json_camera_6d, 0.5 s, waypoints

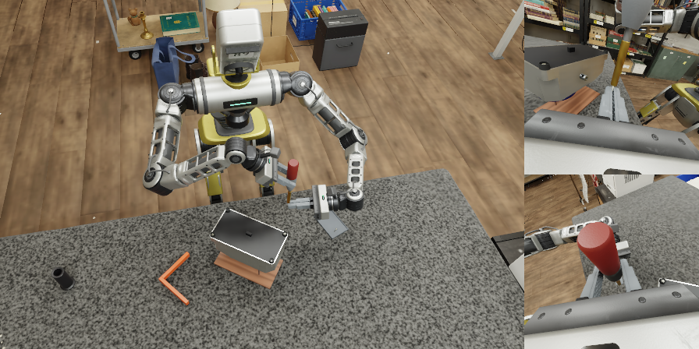R 88 14 1232, 77 39 50, -2 79 -61, 32. L 98 100 1345, -99 9 10, -1 -79 61, 1. Base. Camera 1316, 3 -61 -79
{"right": {"position": [0.088, 0.014, 1.232], "rotation": [0.632, -0.462, -0.622, -0.015, 0.795, -0.606], "gripper": 0.032}, "left": {"position": [0.098, 0.100, 1.345], "rotation": [-0.135, -0.605, -0.784, -0.009, -0.791, 0.612], "gripper": 0.001}, "base": [0.000, 0.000, 0.000]}

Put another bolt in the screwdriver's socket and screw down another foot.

{"right": {"position": [0.088, 0.013, 1.231], "rotation": [0.626, -0.508, -0.592, 0.066, 0.791, -0.609], "gripper": 0.000}, "left": {"position": [0.098, 0.100, 1.344], "rotation": [-0.136, -0.614, -0.778, 0.073, -0.789, 0.610], "gripper": 0.000}, "base": [0.000, 0.000, 0.000]}
